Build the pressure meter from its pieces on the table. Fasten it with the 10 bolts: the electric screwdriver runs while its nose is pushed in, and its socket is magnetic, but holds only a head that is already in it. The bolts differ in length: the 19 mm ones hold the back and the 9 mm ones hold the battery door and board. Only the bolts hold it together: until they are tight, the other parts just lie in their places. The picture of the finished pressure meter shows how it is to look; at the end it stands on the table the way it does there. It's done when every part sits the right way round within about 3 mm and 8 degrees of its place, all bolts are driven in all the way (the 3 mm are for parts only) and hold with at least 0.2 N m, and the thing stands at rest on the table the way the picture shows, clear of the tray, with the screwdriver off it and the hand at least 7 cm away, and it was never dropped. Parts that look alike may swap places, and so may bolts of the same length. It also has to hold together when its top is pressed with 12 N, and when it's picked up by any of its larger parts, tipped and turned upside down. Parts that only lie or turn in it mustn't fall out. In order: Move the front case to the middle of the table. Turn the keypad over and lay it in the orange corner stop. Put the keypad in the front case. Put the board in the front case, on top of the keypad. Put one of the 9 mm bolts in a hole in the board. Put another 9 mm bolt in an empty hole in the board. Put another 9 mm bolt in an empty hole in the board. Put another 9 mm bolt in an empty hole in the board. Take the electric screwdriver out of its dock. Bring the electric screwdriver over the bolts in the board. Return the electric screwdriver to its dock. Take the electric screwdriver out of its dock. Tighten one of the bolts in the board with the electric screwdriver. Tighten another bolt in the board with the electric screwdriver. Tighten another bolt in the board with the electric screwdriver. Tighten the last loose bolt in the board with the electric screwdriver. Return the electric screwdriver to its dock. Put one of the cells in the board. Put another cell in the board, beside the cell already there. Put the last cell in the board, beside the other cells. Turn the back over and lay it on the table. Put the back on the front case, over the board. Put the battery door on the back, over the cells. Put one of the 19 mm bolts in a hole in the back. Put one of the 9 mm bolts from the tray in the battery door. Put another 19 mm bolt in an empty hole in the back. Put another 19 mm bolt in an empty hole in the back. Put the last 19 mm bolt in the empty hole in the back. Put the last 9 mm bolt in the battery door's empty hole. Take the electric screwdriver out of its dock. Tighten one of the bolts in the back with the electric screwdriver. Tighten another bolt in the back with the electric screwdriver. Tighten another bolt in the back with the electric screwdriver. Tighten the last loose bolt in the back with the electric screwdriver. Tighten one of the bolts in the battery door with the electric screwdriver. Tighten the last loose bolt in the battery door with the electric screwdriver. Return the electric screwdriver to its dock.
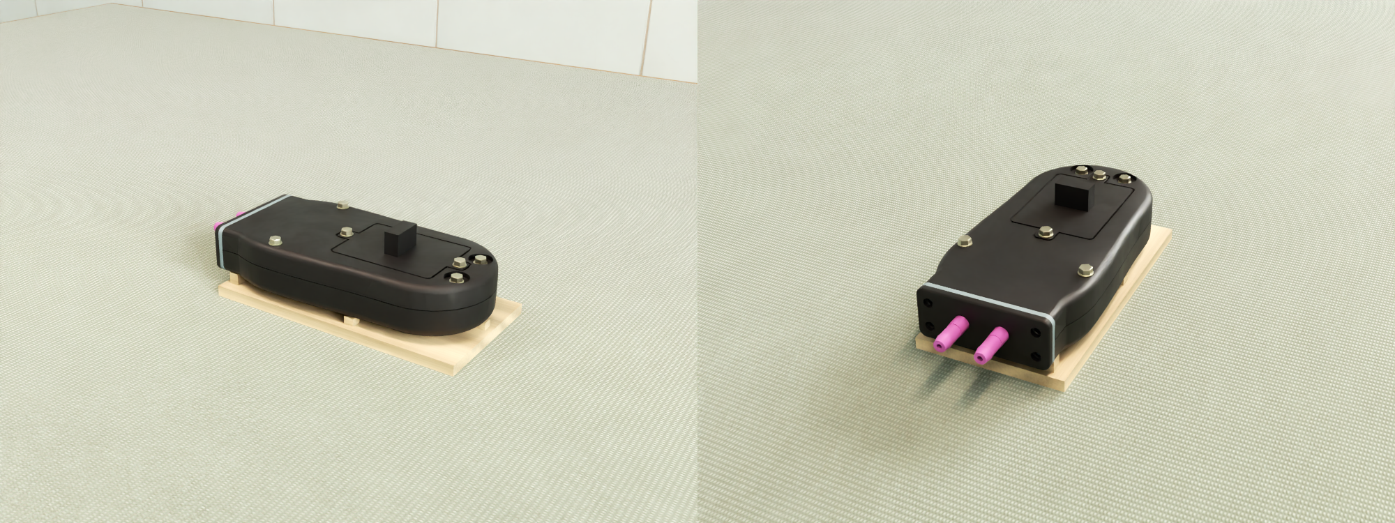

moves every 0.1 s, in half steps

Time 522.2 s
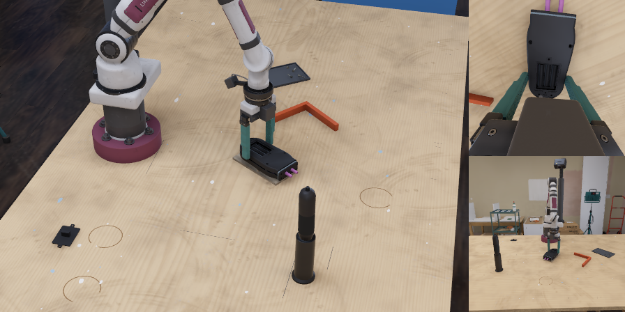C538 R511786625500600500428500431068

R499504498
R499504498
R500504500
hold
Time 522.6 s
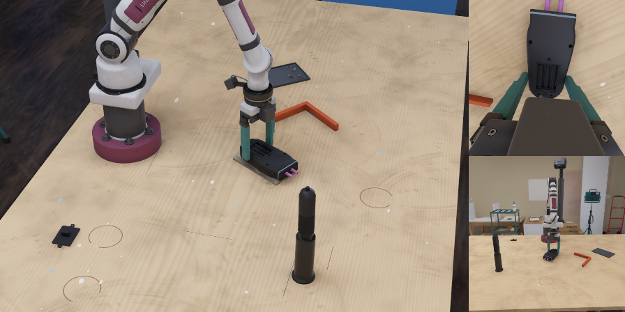C538 R511787624500600500428500431068

R503502501
hold
hold
R500502500
hold
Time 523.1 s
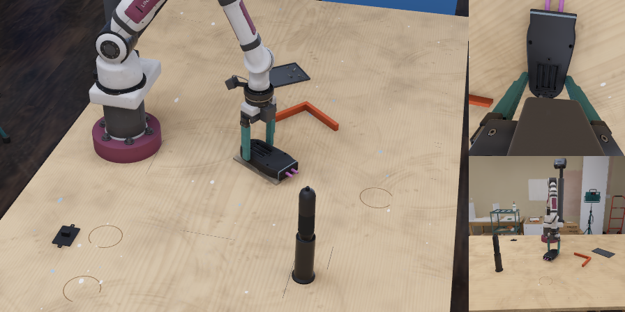C538 R511787624499600500428500431068

R500504500
hold
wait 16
R500502500
R500500500500500500514
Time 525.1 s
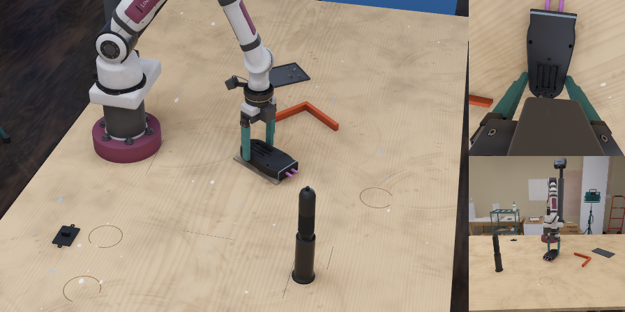C538 R511787624500600500428500431068

R500500500500500500510
hold
hold
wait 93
R500488500
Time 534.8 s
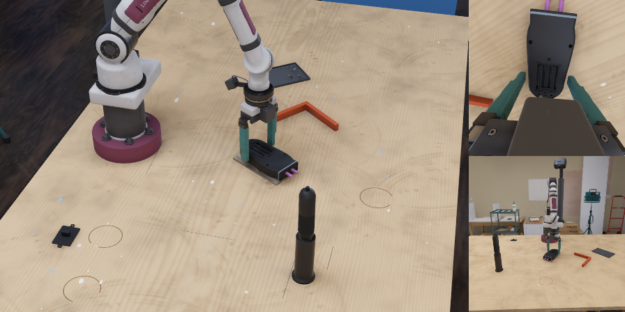C538 R511787624500600500428500431078

R499464498500502500500
R496452480500506500500
R485458444500512500500
R471468415501516502500
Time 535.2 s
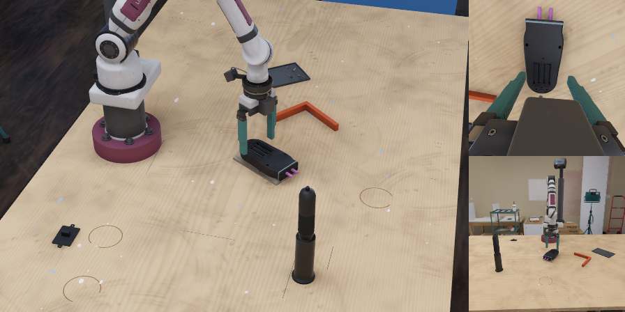C538 R510779619500600500425500434078

R462476403499518503500
R452480400498520501460
R444482400498522501460
R437486404498524501460
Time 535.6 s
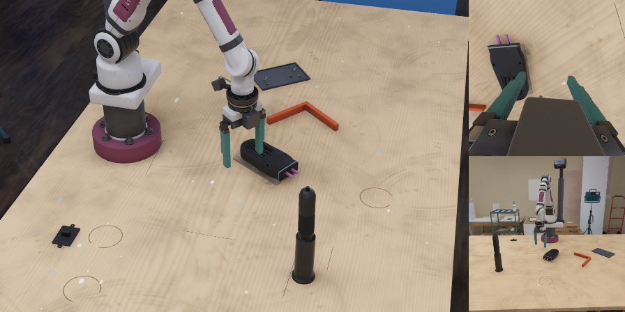C538 R500774599500600501416501445073

R432494410497524503460
R426500416497526503471
R421502420497528503500
R416502424497528503500
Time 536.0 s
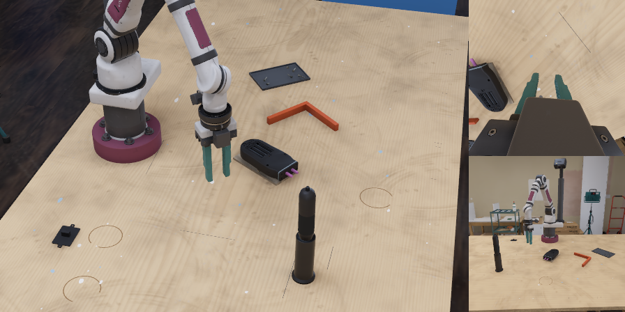C538 R486773582500600501408501462030

R410500427497528503500
R405500431499528503500
R403502436499528503500
R399504445497528503500
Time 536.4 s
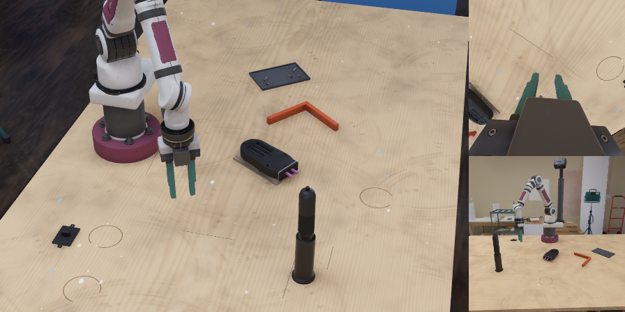C538 R467773567501600501402501481030

R395506457497528503500
R392508469499528503500
R390510476499526503500
R388512482499524504500
